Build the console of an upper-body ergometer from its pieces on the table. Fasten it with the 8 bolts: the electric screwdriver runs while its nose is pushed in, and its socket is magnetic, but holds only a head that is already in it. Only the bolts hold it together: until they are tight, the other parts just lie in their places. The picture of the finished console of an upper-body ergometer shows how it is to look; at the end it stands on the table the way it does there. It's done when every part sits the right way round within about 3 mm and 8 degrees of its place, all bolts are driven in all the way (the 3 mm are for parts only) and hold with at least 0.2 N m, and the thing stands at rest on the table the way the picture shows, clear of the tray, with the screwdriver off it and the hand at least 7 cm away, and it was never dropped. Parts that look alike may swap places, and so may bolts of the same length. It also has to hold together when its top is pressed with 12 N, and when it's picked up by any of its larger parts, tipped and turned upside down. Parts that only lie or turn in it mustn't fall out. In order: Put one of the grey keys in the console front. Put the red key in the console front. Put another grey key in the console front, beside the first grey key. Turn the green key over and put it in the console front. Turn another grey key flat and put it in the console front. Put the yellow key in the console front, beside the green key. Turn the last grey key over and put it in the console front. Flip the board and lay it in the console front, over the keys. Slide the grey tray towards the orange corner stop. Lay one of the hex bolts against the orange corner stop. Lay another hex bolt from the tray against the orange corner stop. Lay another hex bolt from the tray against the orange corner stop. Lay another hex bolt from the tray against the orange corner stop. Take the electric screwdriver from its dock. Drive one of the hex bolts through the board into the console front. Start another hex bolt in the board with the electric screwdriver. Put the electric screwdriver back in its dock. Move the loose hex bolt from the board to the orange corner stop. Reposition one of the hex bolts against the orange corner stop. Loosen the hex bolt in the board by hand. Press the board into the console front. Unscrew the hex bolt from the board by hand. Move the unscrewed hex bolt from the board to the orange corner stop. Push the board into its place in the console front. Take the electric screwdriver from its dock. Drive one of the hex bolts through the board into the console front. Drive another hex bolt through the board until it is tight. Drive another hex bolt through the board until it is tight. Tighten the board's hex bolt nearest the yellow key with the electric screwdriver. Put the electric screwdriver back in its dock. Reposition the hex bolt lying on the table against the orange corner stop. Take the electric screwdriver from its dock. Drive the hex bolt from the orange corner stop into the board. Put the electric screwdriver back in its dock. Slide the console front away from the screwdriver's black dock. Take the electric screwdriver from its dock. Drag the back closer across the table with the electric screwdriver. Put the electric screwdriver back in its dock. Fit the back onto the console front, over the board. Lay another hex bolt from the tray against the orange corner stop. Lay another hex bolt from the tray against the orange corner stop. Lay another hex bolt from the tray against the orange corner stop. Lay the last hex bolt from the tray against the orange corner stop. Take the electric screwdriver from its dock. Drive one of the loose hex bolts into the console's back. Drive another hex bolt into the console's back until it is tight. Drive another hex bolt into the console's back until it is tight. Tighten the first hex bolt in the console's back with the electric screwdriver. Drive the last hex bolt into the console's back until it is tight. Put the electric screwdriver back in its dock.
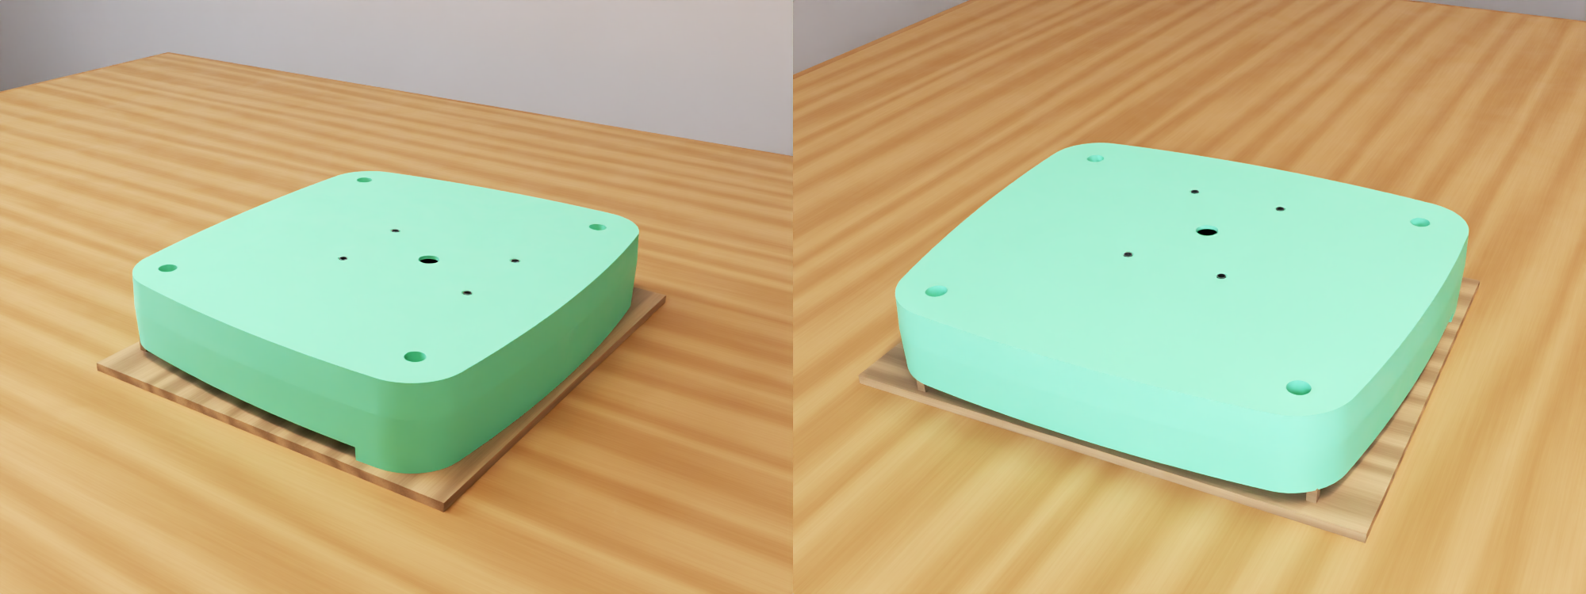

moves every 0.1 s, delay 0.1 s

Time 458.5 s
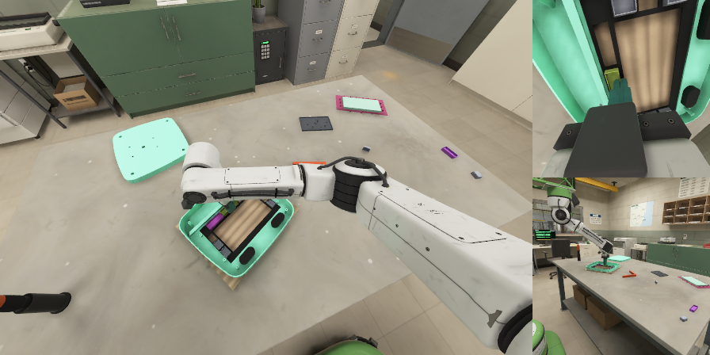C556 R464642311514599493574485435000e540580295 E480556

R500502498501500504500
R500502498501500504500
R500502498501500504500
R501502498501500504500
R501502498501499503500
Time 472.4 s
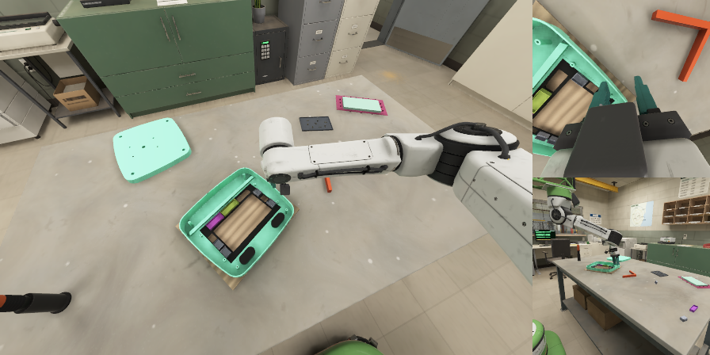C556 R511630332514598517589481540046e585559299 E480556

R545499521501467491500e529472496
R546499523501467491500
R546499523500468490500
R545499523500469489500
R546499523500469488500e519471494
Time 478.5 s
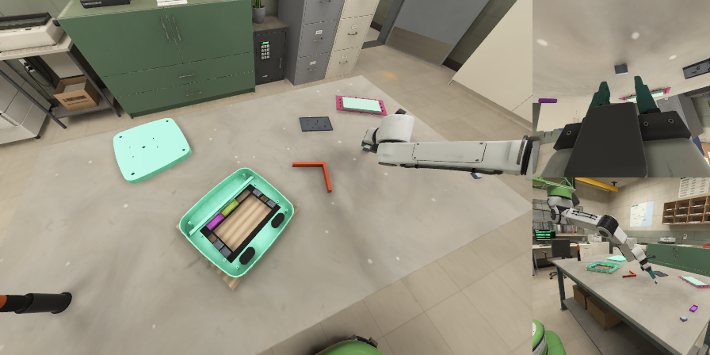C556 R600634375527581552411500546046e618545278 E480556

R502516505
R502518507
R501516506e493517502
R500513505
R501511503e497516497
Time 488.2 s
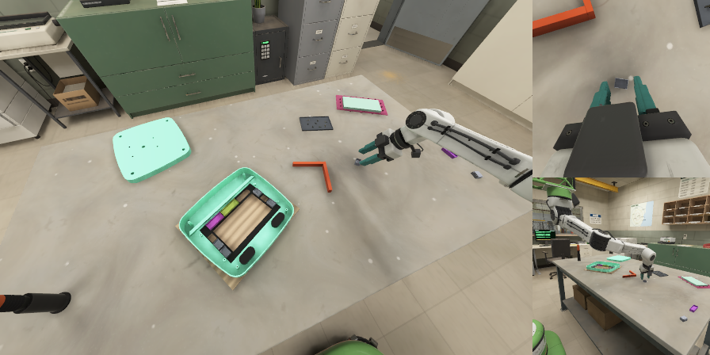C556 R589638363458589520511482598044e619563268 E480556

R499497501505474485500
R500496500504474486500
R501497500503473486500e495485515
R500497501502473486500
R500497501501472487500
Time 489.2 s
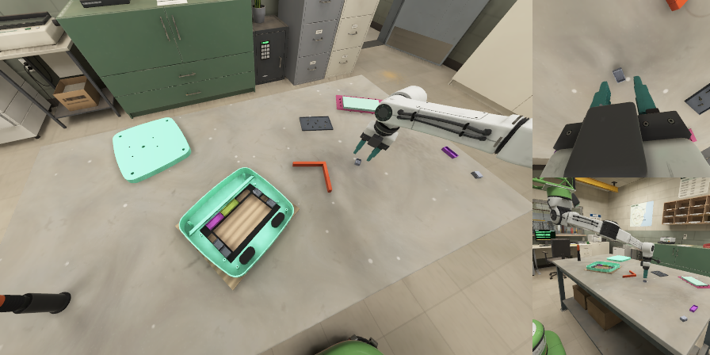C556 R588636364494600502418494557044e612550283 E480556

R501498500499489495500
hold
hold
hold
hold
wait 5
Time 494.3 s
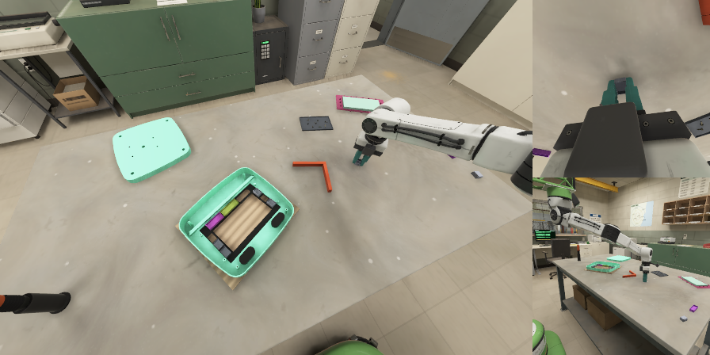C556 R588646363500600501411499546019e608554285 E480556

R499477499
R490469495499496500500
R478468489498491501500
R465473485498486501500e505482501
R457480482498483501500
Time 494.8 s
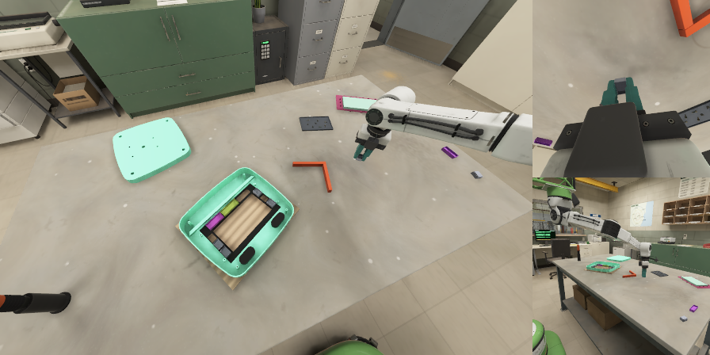C556 R582633360499600499408499538019e612545285 E480556

R453487480498481501500
R453491479498481501500e494493507
R453495478498481501500
R453498477498481501500
R451500476498481501500
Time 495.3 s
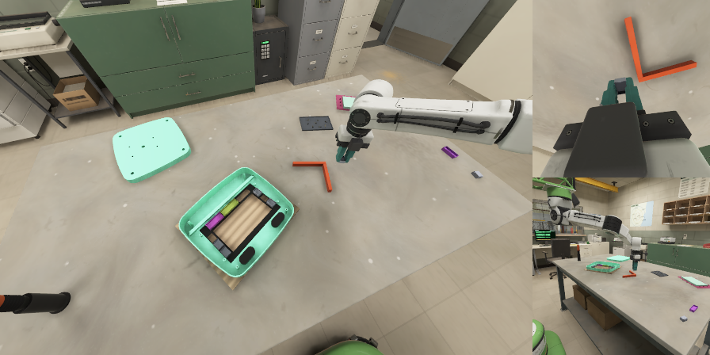C556 R558627349499600496400499505019e609542288 E480556

R450500476498481501500e482499514
R450500477498481501500
R451500479498481501500
R451501478497481502500
R451500479498481502500
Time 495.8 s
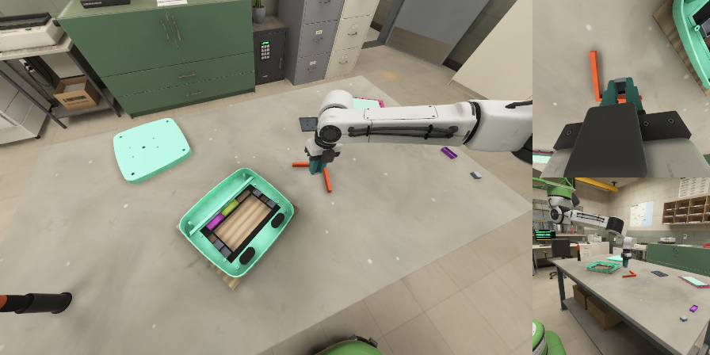C556 R532629338499600492404497471019e598544296 E480556

R452500479498481502500e472502516
R451500479498481502500
R452501478498481503500
R453503478498481503500
R456507479498482502500e465506512
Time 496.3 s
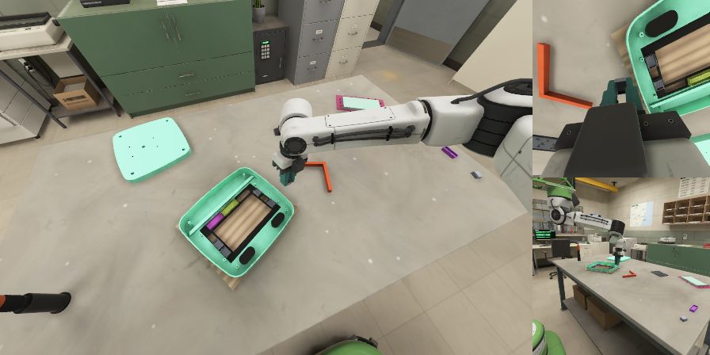C556 R507629326499599488420492440019e582546304 E480556

R459510481498484502500
R473515487499489501500
R489519495
R498514499
R500506500
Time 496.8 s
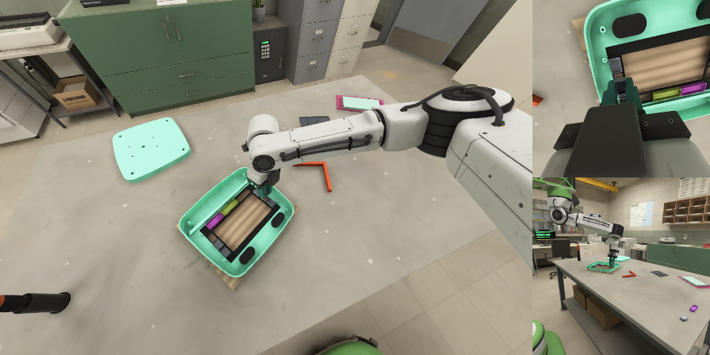C556 R492635320500599486434489426019e571550306 E480556

hold
hold
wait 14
R500501500
R500503500499500501500
R501505500
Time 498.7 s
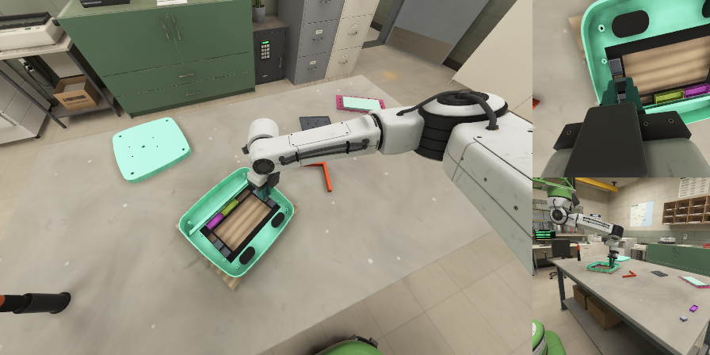C556 R492637320500599486433489426019e571552306 E480556

R501505501499500501500
R500505501499500501500
R500505501499500501500
R500505501499500501500
R501505501499500501500
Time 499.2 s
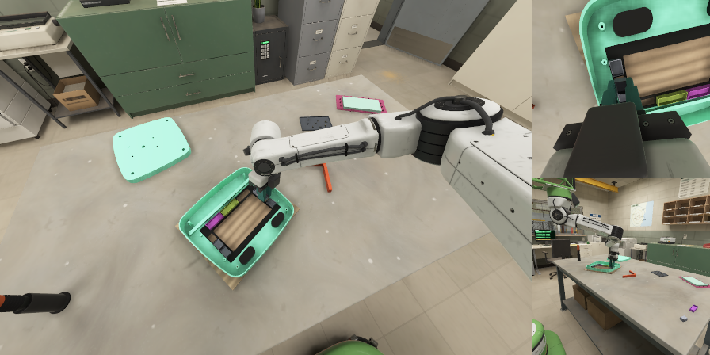C556 R492639321498599484434487426019e571553305 E480556

R500504500
R500502500
R500502500
R501502501
R501502500
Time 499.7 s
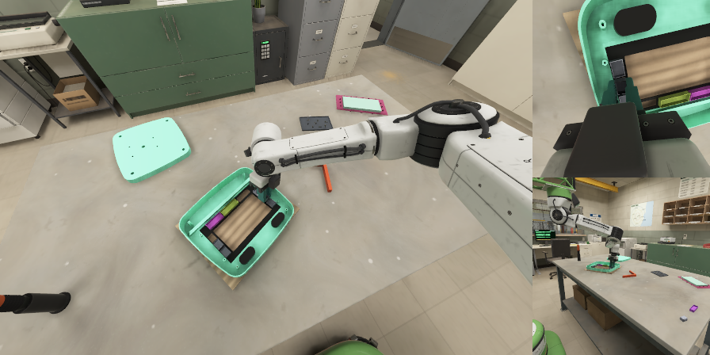C556 R493641321497599483434485426019e571555305 E480556

R500500500
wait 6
R501500501
R501500502
R501500503
R500500504
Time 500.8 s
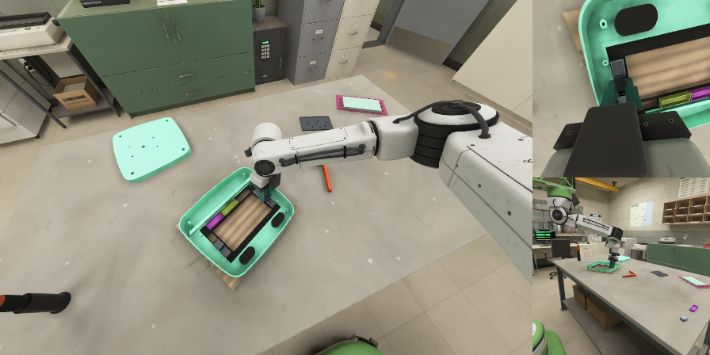C556 R493641321497598483434485426019e571555305 E480556

hold
R500500505502500500500
R500500504503500500500
R500501502504500499500
R500501501505500499500
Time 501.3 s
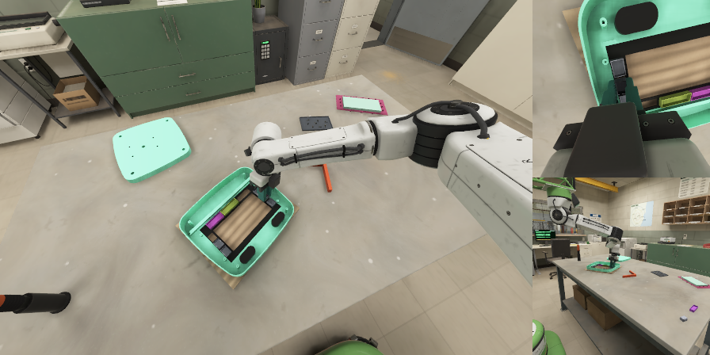C556 R492642322497599484434486426019e571555305 E480556

R501501500505500500500
R501501500505500500500
R501501500505500499500
R501501500505500499500
R501501500505500499500
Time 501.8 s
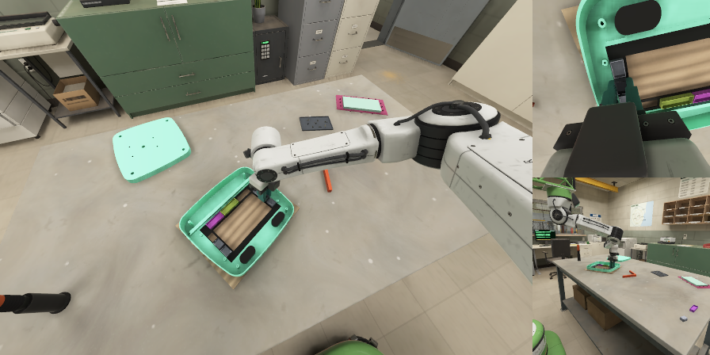C556 R492642322498600493434493425019e572555305 E480556

R501501500505500499500
R501502500504500499500
R501501500503500500500
R501501500
hold
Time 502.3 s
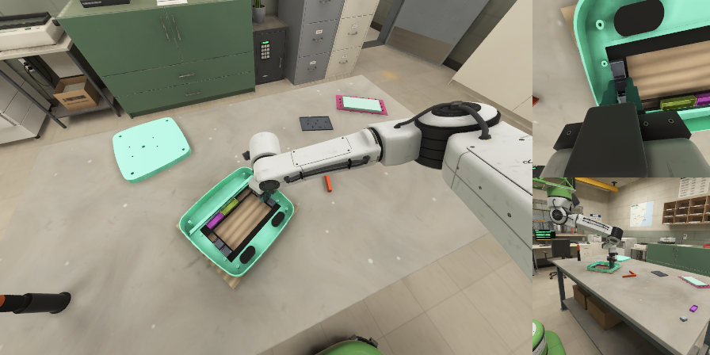C556 R492642322498600500434499425019e573555305 E480556

hold
hold
R501501500500500500515
R501501500500500500506
hold
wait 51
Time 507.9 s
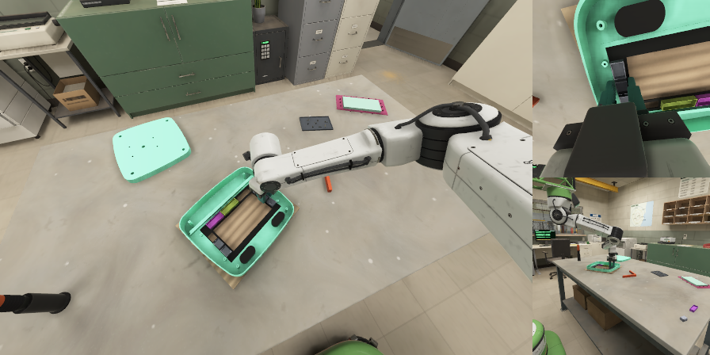C556 R493642322498600500434499425025e573555304 E480556

hold
hold
hold
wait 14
R501495500
R501485499
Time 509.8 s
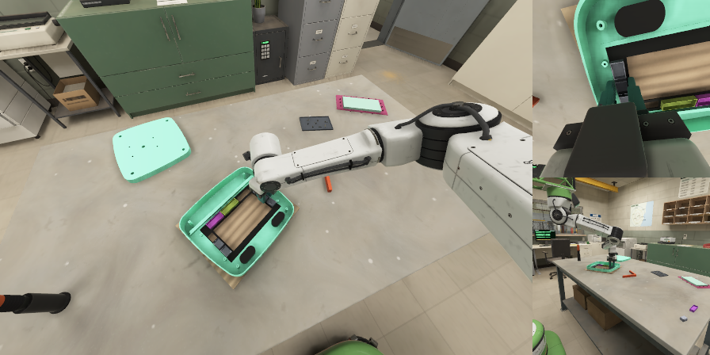C556 R493642322499600500434499425025e573555304 E480556

R504475500500503500519
R509470501500508500500
R520475504500516499500
R530487506500526500500
R537496507500532500500e533501487
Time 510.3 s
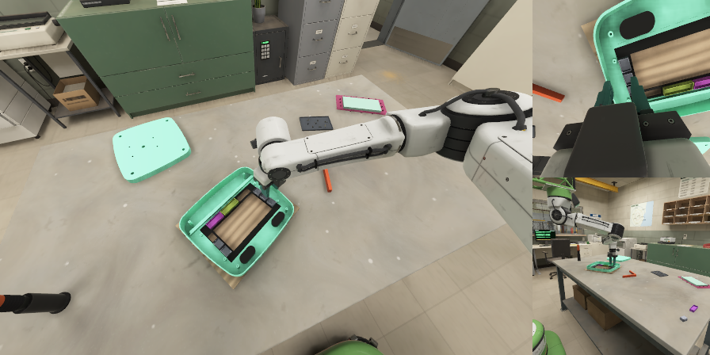C556 R501630323499600501419499441042e582550303 E480556

R538498507499534500500
R538498507499534500500
R537499508500534500500
R537499508500534500500
R538498507500534500500
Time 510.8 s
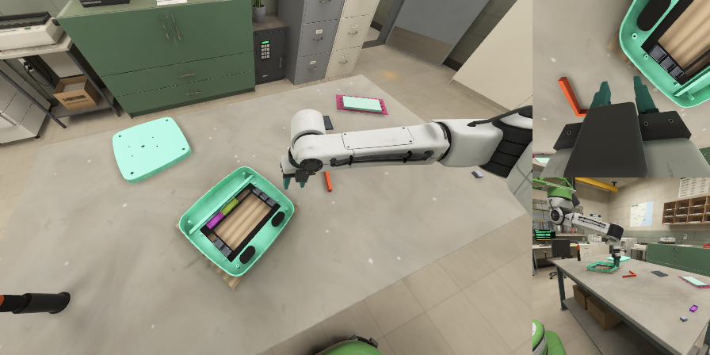C556 R518629326499600501400499493044e595551296 E480556

R540498508500534499500
R539499508500533500500
R539500508499533500500e522503480
R539499508499534500500
R538498509500534499500
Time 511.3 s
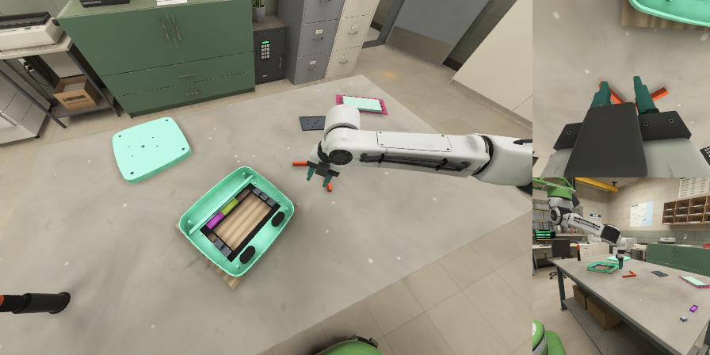C556 R541629331499600500418499557044e611555282 E480556

R538498508500534500500
R538498507500533500500
R538498506500533500500
R538498507500534499500
R539498508500534499500e511502483
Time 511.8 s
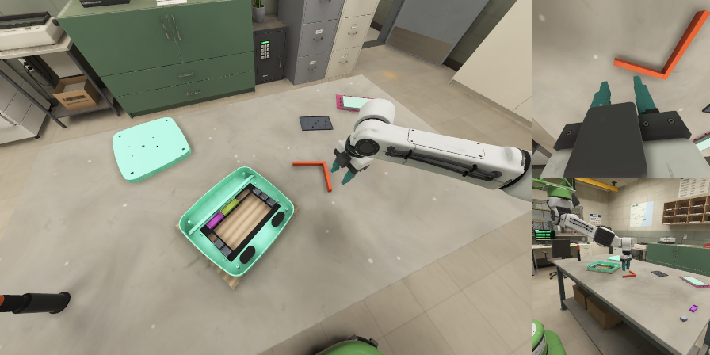C556 R559628334499600501460499592044e617557274 E480556

R539499508500534500500
R539499507500534500500
R539500507500533500500
R540499508500533500500
R539499508500534500500e505502490
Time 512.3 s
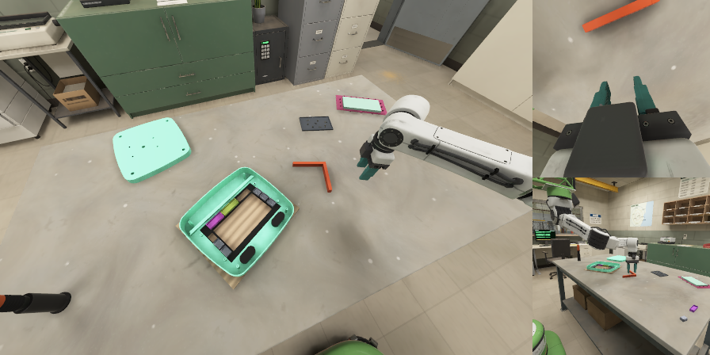C556 R581628339499600501526499597044e623561263 E480556

R538498508500534500500
R538498508500533499500
R538499508500534499500
R537498508500533500500
R536498508500532500500e501500498
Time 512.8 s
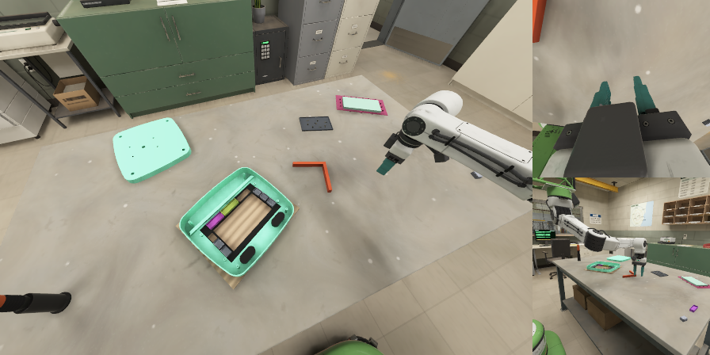C556 R601628343500600500577500564044e624563260 E480556

R531499506500527500500
R523499504500520500500
R514499501500513500500
R507499501
hold
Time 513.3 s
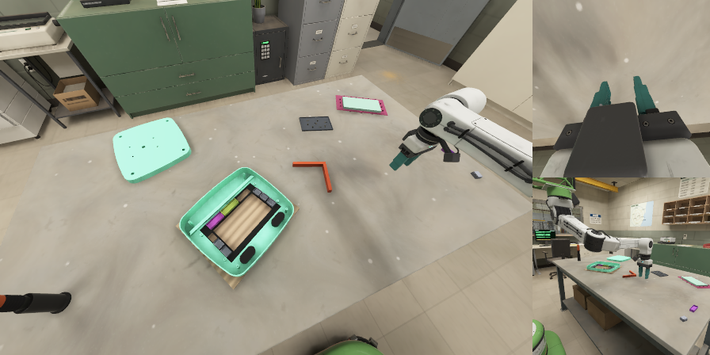C556 R612627345499600500593500536044e624563259 E480556

hold
hold
hold
B500497500
B500490500
B501482500
